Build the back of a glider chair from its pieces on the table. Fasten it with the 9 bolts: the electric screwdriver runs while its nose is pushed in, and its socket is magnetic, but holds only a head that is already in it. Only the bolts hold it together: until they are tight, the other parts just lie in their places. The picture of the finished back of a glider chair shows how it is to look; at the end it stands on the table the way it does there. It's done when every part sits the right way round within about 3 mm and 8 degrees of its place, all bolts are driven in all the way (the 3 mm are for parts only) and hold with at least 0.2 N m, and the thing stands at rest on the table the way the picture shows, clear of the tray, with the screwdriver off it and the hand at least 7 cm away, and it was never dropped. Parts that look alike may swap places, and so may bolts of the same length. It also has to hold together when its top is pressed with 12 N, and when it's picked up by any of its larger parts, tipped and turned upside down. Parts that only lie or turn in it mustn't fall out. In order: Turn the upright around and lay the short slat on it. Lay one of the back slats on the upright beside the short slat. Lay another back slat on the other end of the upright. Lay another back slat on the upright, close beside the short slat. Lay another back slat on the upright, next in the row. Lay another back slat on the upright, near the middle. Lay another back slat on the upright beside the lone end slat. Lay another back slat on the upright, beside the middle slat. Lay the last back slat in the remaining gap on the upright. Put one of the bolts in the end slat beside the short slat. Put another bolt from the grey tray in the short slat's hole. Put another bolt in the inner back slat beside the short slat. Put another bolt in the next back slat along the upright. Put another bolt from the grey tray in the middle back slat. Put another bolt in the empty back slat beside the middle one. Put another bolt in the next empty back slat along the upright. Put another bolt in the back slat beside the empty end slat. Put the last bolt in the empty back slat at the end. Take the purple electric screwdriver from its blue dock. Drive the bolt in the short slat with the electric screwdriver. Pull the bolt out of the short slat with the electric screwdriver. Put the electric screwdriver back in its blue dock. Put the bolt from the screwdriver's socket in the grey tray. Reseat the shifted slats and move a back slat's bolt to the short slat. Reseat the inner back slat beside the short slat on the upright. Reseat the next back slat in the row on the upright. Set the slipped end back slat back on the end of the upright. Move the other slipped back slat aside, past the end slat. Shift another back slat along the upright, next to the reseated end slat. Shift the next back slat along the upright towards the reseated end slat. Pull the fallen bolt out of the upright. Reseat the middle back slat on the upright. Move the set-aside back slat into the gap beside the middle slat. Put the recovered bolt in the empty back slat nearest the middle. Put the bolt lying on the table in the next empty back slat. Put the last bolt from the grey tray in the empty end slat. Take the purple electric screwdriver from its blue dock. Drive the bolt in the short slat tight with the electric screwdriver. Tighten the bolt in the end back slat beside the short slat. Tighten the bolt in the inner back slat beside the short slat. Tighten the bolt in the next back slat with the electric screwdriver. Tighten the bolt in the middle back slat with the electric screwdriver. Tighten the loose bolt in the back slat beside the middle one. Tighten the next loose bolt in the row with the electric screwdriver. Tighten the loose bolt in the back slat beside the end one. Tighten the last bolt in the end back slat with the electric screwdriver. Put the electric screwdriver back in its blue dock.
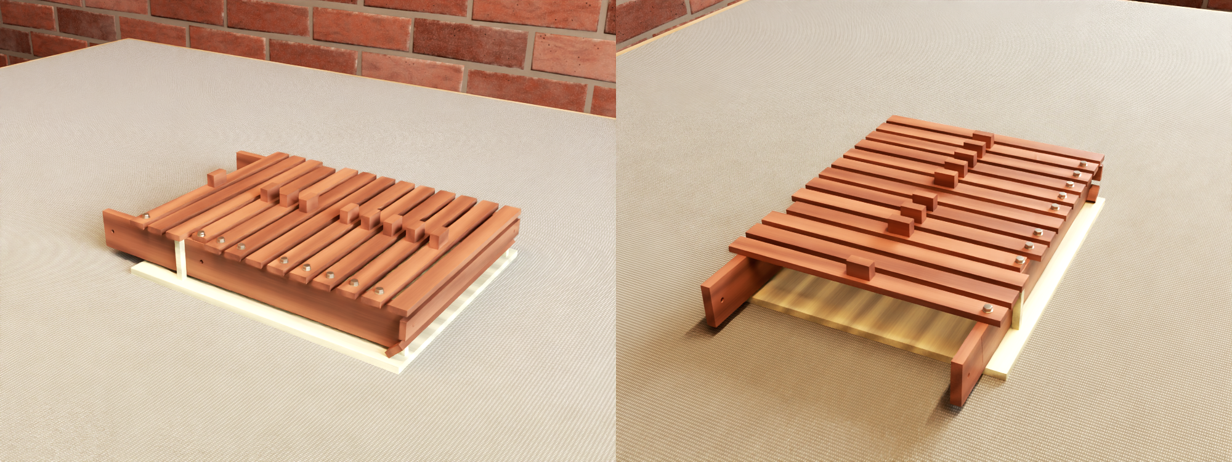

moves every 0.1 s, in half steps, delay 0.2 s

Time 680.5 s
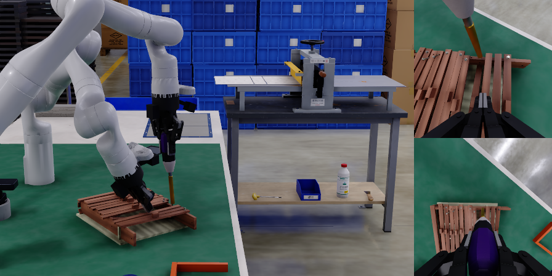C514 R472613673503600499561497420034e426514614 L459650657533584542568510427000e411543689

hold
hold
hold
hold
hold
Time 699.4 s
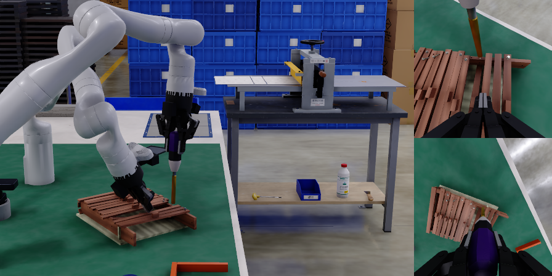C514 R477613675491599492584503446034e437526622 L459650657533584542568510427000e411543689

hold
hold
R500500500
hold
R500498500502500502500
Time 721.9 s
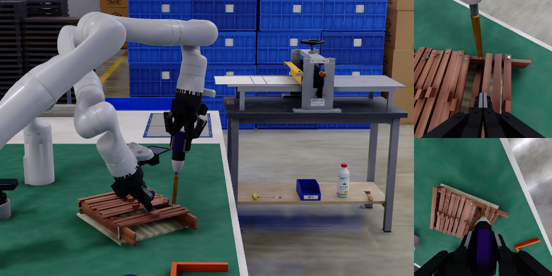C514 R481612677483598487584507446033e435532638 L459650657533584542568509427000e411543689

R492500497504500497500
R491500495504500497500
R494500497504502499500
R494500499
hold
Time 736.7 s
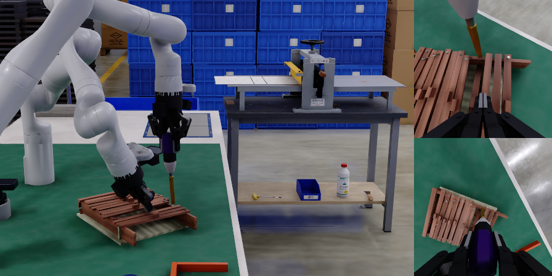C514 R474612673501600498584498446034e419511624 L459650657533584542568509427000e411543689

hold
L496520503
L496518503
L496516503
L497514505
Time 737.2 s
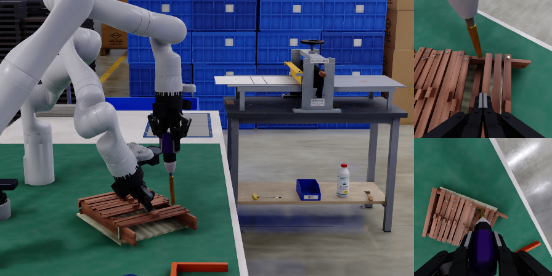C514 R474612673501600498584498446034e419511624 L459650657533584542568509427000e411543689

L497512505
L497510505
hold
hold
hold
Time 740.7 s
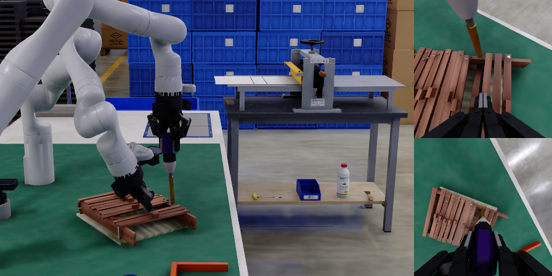C514 R473612673501600499584499446034e419511624 L459650657533585542568510427000e412543689

hold
hold
hold
L498502502
L500500502
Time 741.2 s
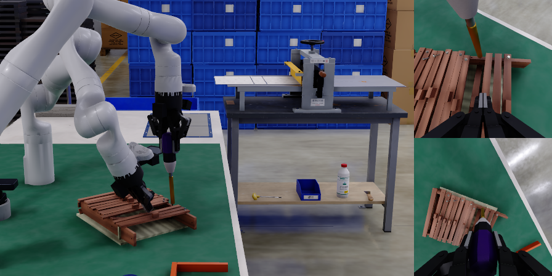C514 R474612673501600499584499446034e419511624 L459650657533585542568510427000e412543689

L500498502
L500498502
hold
hold
hold
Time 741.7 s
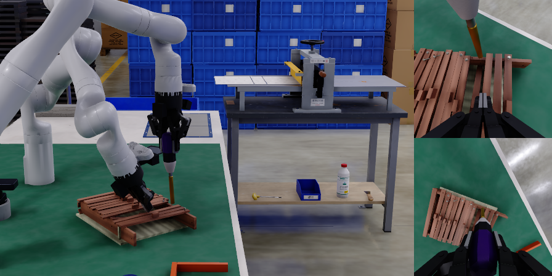C514 R473612673500600499584499446034e419511624 L459650657532585542568510427000e412543690

hold
hold
hold
hold
hold
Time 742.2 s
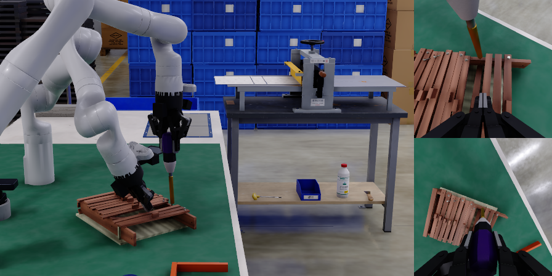C514 R474612673500600499584499446034e419511624 L459650657532585542568510427000e412543690

hold
hold
R500502500
hold
hold
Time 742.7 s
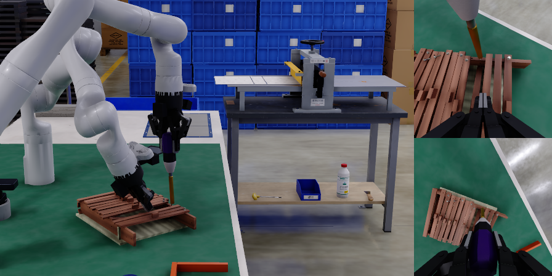C514 R473612673500600498584499446033e419511624 L459650657533585542568510427000e412543690

hold
R500500498
R500500498
hold
hold
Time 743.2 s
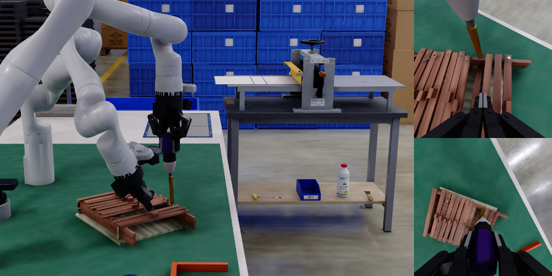C514 R473612673500600499584499446033e419511624 L459650657533585542568510427000e412543690

hold
hold
hold
hold
hold
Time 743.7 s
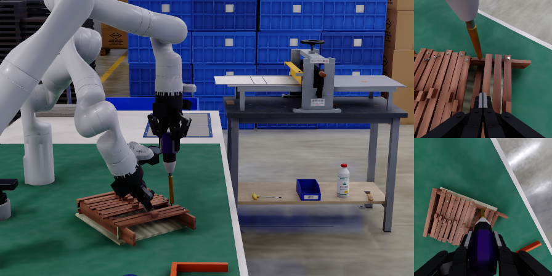C514 R473612673500600499584499446034e419511624 L459650657533585542568510427000e412543690

hold
hold
hold
hold
hold
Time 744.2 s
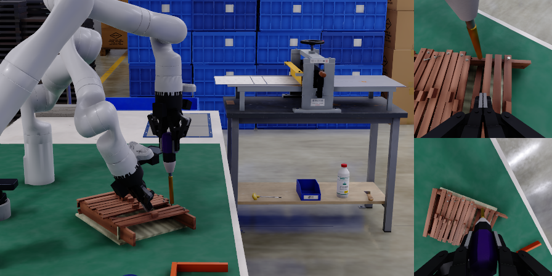C514 R473612673500600499584499446034e419511624 L459650657533585542568510427000e412543690

hold
hold
hold
hold
hold
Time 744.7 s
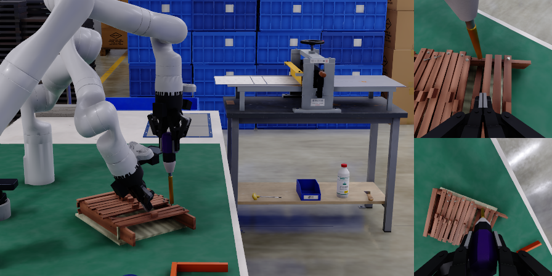C514 R473612673500600498584499446034e419511624 L459650657533585542568510427000e412543690

hold
hold
hold
hold
hold
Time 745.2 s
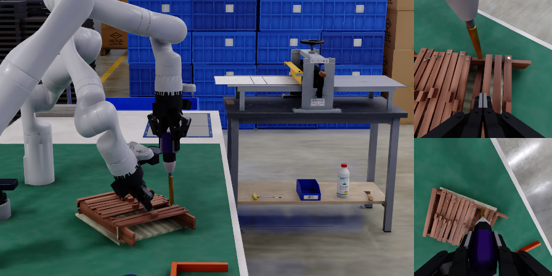C514 R473612673500600498584499446034e419511624 L459650657533585542568510427000e412543690

hold
hold
hold
hold
hold
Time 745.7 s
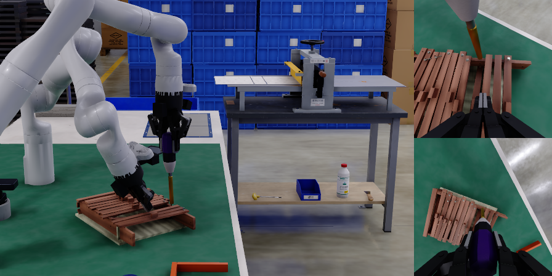C514 R473612673500600498584499446034e419511624 L459650657533585542568510427000e412543690

hold
hold
hold
hold
hold
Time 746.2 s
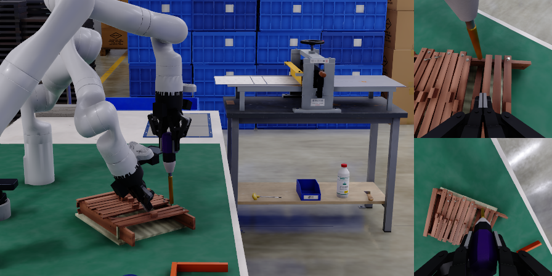C514 R473612673500600498584499446034e419511624 L459650657533585542568510427000e412543690

hold
hold
hold
hold
hold
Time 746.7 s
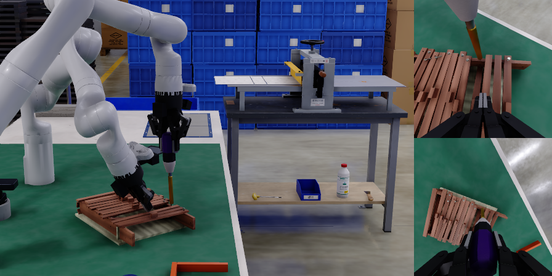C514 R473612673500600498584499446034e419511624 L459650657533585542568510427000e412543690

hold
hold
hold
hold
hold
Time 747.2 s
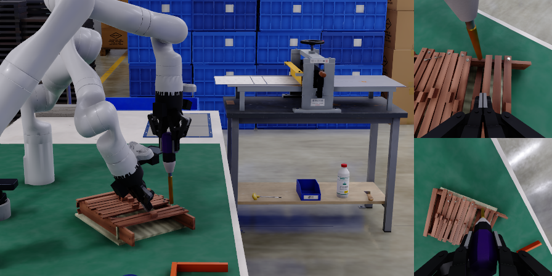C514 R473612673500600498584500446034e419511624 L459650657533585542568510427000e412543690

hold
hold
hold
hold
hold
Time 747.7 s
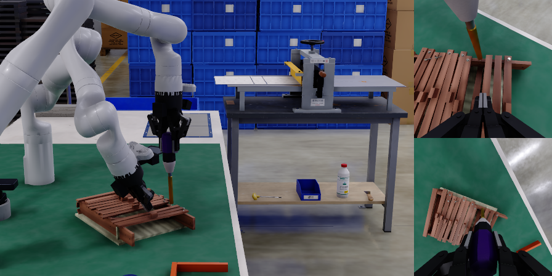C514 R473612673500600498584499446034e419511624 L459650657533585542568510427000e412543690

hold
hold
hold
hold
hold
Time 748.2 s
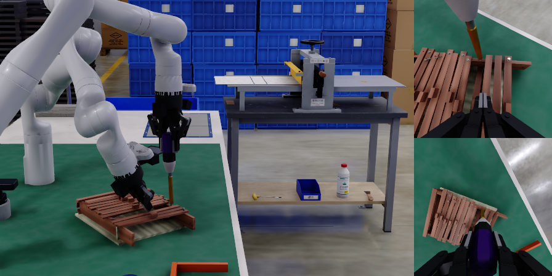C514 R473612673500600498584499446034e419511624 L459650657533585542568510427000e412543690

hold
hold
hold
hold
hold
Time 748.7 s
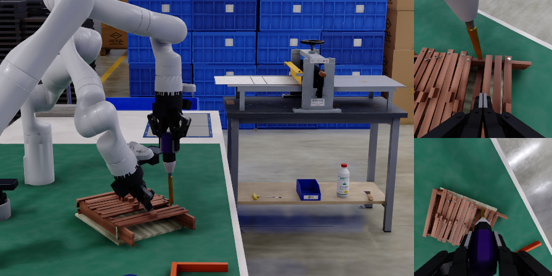C514 R473612673500600498584499446034e419511624 L459650657533585542568510427000e412543690

hold
hold
hold
hold
hold
